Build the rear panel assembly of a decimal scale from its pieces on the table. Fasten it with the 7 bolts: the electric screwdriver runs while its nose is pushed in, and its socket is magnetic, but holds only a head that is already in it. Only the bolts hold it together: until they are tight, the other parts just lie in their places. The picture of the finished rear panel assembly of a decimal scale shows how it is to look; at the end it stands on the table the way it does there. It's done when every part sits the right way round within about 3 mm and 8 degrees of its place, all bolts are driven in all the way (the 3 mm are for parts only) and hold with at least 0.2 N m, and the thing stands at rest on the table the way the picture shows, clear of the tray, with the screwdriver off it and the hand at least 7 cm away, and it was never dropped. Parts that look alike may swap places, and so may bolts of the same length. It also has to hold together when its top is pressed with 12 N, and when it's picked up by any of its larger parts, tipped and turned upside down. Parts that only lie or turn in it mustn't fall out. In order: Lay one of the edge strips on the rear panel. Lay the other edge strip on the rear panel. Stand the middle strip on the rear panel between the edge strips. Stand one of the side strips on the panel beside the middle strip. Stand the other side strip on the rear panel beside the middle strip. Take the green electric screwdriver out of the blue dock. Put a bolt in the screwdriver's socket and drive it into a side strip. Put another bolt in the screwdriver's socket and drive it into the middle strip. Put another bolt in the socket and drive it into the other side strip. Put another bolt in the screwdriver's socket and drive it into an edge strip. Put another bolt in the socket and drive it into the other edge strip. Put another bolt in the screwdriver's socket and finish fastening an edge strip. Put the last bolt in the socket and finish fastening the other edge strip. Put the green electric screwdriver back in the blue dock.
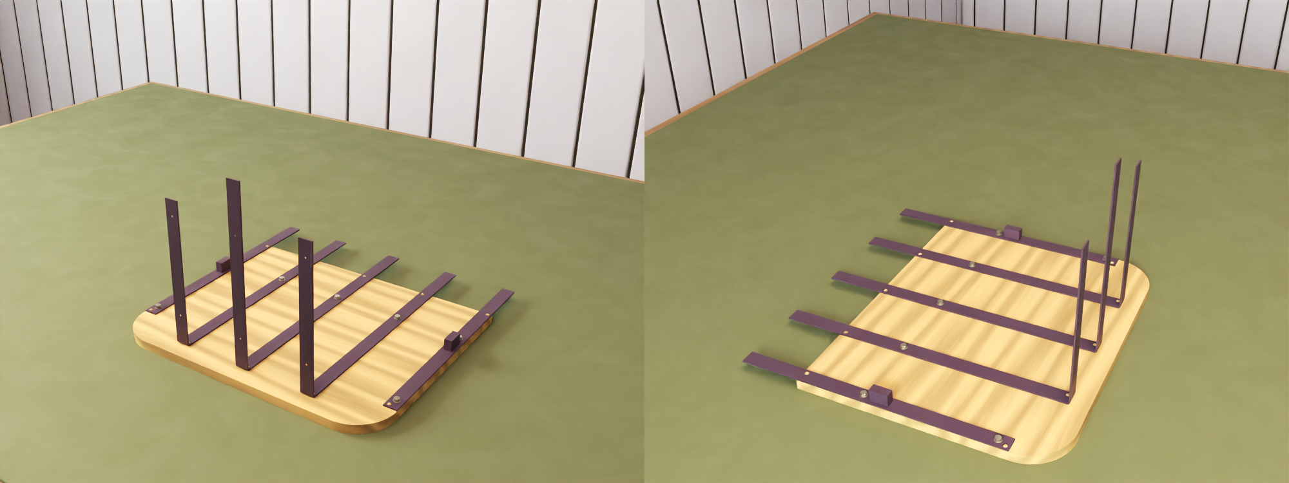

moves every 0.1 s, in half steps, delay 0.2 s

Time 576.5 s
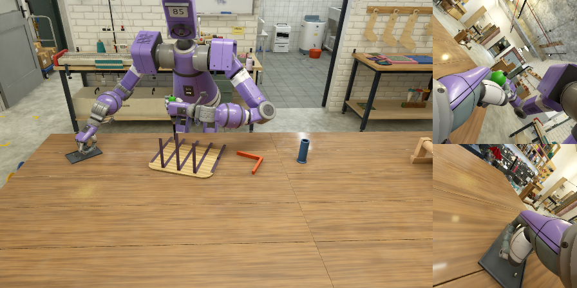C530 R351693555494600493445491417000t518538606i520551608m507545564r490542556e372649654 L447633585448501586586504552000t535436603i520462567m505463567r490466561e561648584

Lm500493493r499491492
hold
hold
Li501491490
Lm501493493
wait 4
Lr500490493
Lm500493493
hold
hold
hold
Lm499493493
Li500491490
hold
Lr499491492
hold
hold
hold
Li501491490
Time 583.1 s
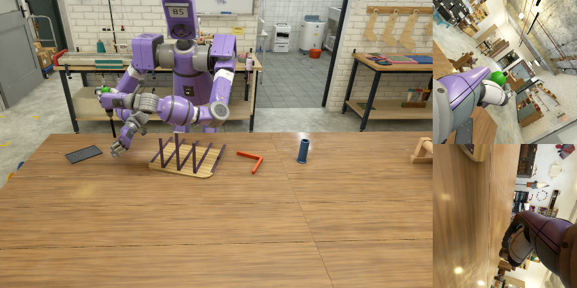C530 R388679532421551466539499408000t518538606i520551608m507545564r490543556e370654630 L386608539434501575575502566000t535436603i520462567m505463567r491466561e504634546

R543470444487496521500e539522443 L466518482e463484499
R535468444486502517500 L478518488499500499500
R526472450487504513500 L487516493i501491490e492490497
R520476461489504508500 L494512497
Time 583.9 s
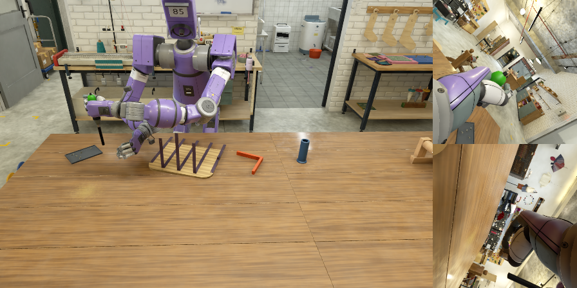C530 R401667513412526460540495409000t518539606i520551608m507545564r490543556e385662611 L376614534435502576576501565000t535436603i520462567m506463567r491465561e491630546

Lm499493493
hold
hold
hold
R500500500
hold
Lm500493493
hold
hold
hold
Lm501493493
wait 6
Lm500493493
hold
hold
R500500500500498500500 Lm499493493
R500500503500494500500
R500500508500490500500
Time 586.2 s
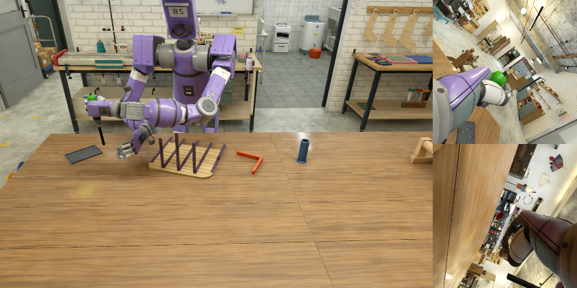C530 R401667513412526460540494409000t518539606i520551608m507545564r490543556e386662611 L376614534435502576576500565000t535436603i520462567m506463567r491465561e491630546

R500498511499484499500 Lr499491492
R501498513497478500500
R500498514497476500500
R498498516499474499500
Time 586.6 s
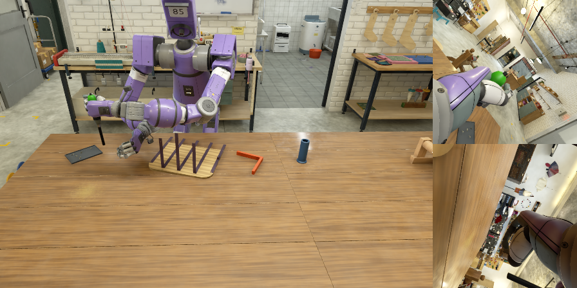C530 R401667514416526453547494412000t518539606i520551608m507545564r490543556e382660613 L376614534435502576576500565000t535436603i520462567m505463567r490465561e491630546

R498496516497472497500
R498496516496472499500 Lm501493493
R498498516497472500500
R498498516497472500500
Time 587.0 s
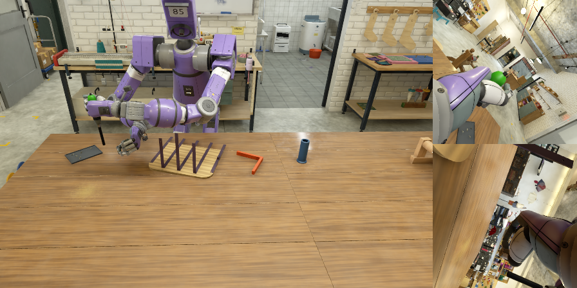C530 R402667516426525437563492423000t518539606i520551608m507545564r490543556e371655620 L376614534435502576576500565000t535436603i520462567m505463567r490466561e491630546

R498496516497472497500
R500496514497474497500e459456521
R500498511497478500500
R500500508497482500500
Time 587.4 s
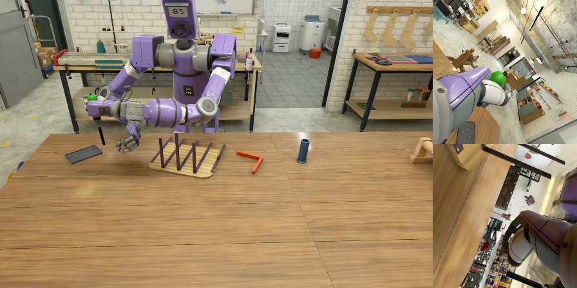C530 R402666519441524423577490438000t518539606i520551608m507545564r490543556e362647626 L376614534435502576576500565000t535436603i520462567m506463567r490466560e491630546

R498500507500488500500t500503499 Lr499490493
R499500504500492500500
R500500503 Lm499492493
hold
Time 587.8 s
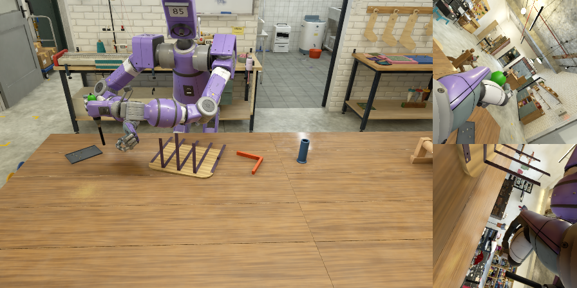C530 R402666521452523415585489449000t518539606i520551608m507545564r490543556e357641629 L376614534435502576576500565000t535436603i520462567m506463567r490466561e491629546

R500498500500500500500
hold
hold
hold
